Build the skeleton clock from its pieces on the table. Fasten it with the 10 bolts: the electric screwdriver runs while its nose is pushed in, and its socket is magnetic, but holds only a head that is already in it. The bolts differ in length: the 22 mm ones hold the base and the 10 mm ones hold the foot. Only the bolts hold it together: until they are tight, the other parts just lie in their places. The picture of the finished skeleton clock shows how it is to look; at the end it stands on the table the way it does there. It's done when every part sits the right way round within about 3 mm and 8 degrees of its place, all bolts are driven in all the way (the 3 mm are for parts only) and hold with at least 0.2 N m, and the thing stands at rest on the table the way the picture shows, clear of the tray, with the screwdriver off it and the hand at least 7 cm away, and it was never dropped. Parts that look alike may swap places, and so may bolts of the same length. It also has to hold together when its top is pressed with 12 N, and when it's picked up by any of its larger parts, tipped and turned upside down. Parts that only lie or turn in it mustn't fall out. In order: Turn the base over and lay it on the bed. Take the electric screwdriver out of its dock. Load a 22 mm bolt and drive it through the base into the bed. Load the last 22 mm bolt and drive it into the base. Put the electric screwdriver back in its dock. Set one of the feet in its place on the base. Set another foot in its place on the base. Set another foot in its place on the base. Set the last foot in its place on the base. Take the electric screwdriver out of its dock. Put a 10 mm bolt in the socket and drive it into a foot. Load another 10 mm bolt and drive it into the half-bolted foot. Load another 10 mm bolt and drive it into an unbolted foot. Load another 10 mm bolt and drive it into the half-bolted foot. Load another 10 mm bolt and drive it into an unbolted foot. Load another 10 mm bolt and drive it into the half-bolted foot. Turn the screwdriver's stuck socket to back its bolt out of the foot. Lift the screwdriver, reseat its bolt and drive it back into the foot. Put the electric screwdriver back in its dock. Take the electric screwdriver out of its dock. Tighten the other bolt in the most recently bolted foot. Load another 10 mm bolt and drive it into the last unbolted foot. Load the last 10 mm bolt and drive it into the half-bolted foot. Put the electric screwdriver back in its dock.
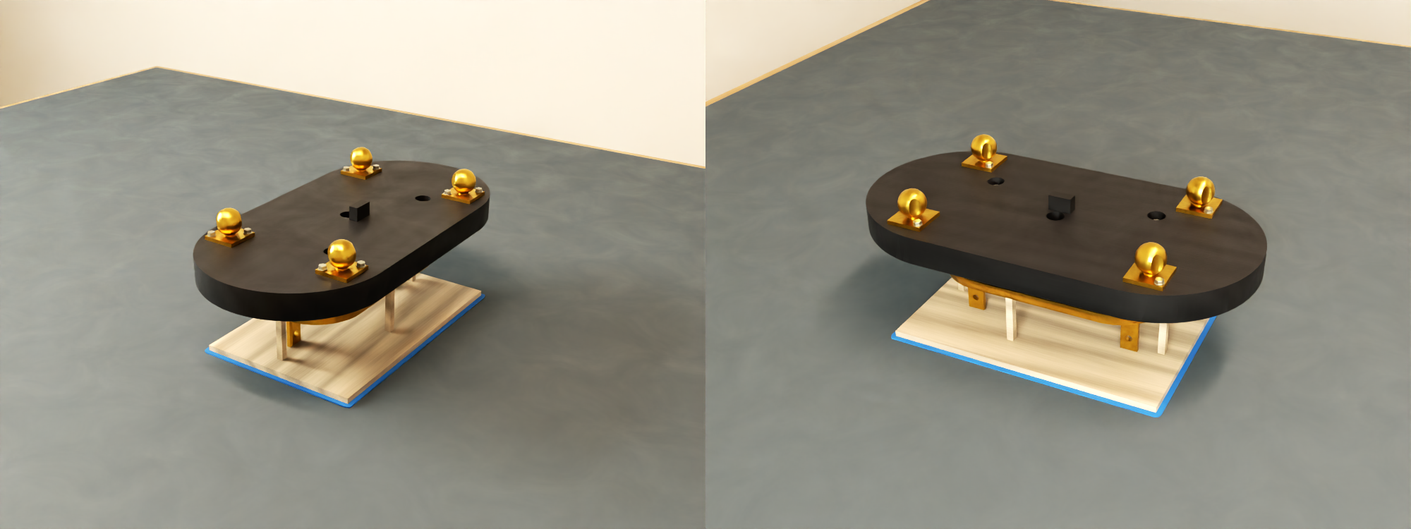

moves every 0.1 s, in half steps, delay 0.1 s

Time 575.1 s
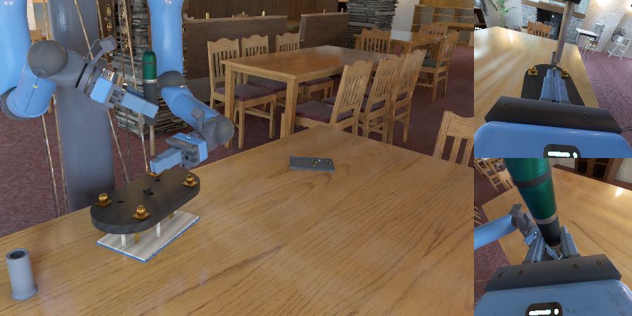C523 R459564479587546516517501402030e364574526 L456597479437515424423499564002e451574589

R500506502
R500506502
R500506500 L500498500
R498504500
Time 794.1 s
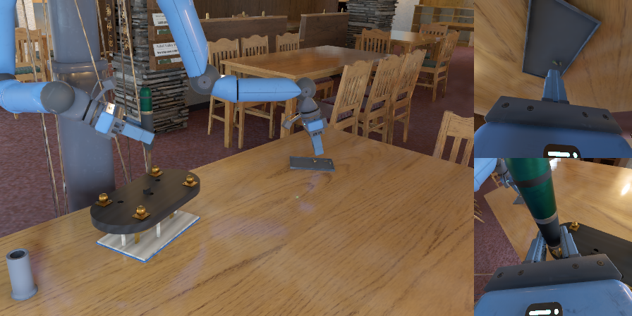C523 R451589506588544516518500402030e339569548 L578633592531595501491502600000e480569590

L501516496
L495510495
L491506495
L489502496
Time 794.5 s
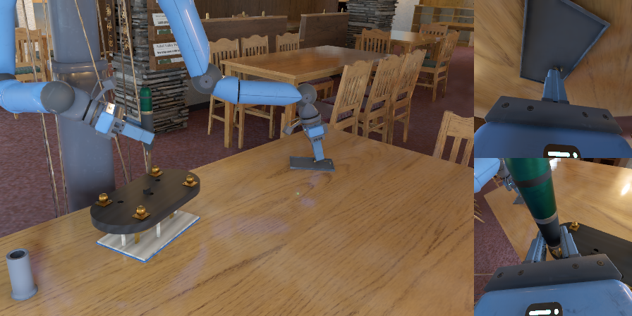C523 R451589506588544516518500402030e339569548 L578637592531595501491502600000e481569590

L485502496
L484502498
L488498498
L496490499500500502500
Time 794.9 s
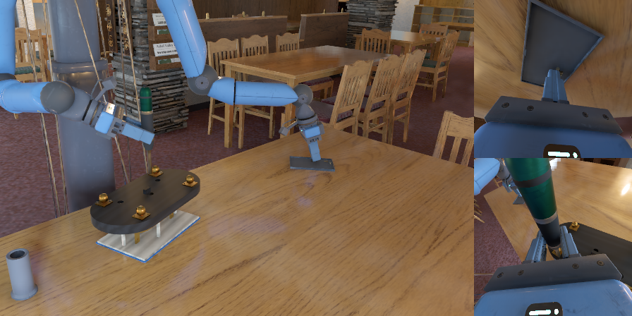C523 R451589506588544516518500402030e339569548 L575637592531595501491502600000e477570590

L504482497499500508514
L506478499498500516507
L502480500500500524509
L500480500499500531500
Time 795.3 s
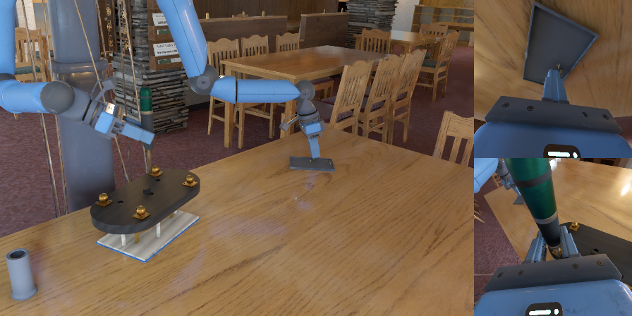C523 R451589506588544516518500402030e339569548 L574633592525597501491502600000e480569590

L502478500497500531500
L502482500498500527500
L500488500499500518500
hold
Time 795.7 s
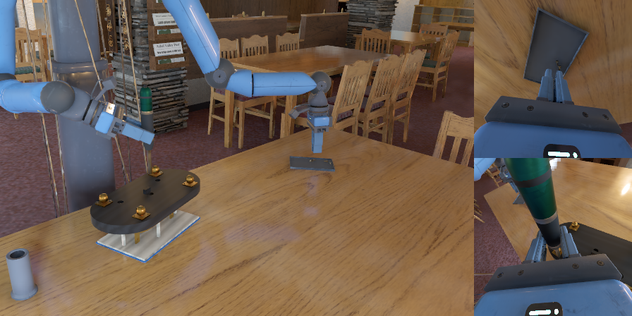C523 R451589506588544516518500402030e339569548 L575629592504600499491501600008e492564590

L500498498500500502500
hold
hold
hold
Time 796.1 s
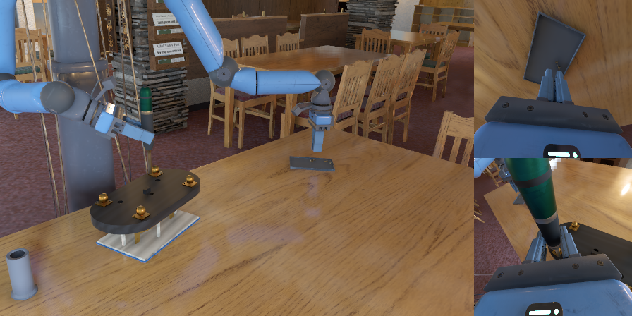C523 R451589506588544516518500402030e339569548 L574628592500600499491501600008e494563590

hold
hold
hold
hold
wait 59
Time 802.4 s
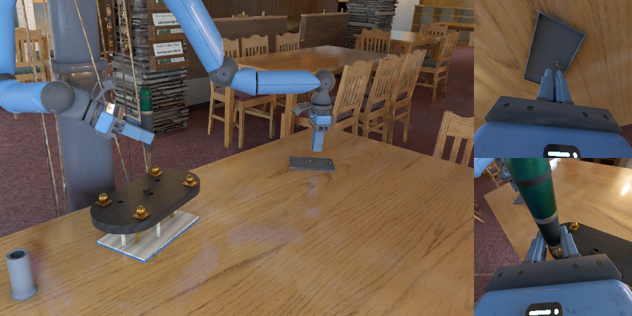C523 R451589506588544516518500402030e339569548 L574628592500600499491501600008e494563590

hold
hold
hold
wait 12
L500504500501494496500
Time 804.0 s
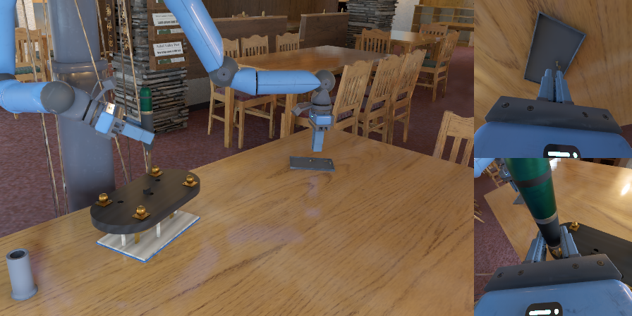C523 R451589506588544516518500402030e339569548 L574628592500600499491501600008e494563590

L500506502502488490505
L499512504505480481500
L497516507506474475503
L495518507508470472500
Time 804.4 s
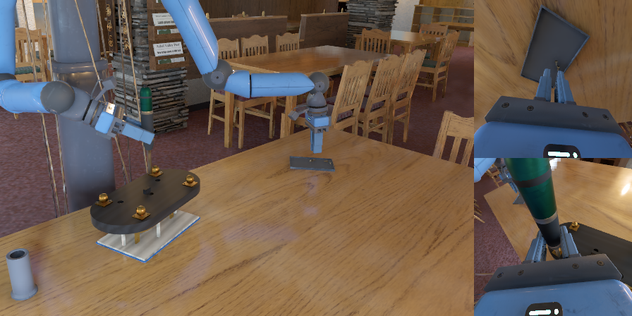C523 R451589506588544516518500402030e339569548 L574630593511599502480500598013e489566590

L497518509508470472500
L501520508505476479500
L505524505504484487500
L505524503503492493500
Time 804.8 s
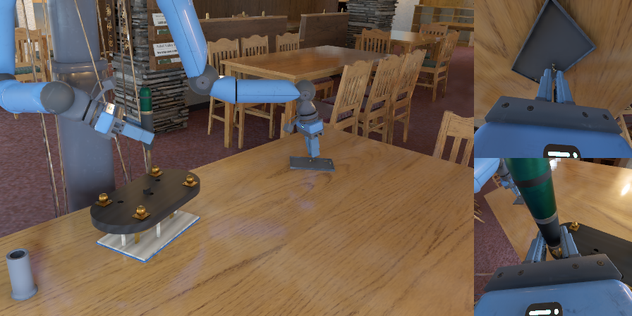C523 R451589506588544516518500402030e339569548 L574634595526596510460501592011e479570589

L504520501
L502514502
L500512502500500500489
L500508500
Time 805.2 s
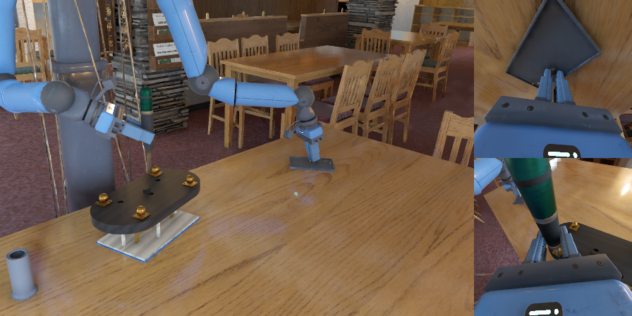C523 R451589506588544516518500402030e339569548 L574638595528595512458501591011e479570589

hold
L502504498
hold
hold
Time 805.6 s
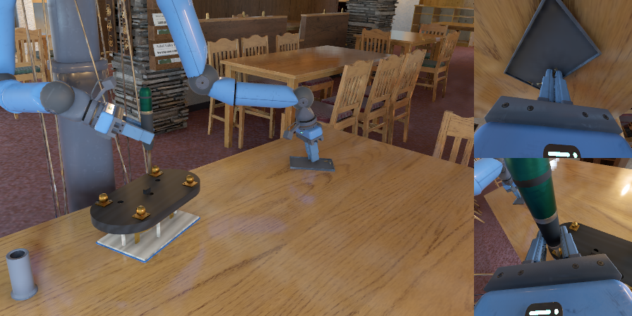C523 R451589506588544516518500402030e339569548 L574638596528595512458501591006e479570589

hold
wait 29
L500496498
L499486496
L498480490
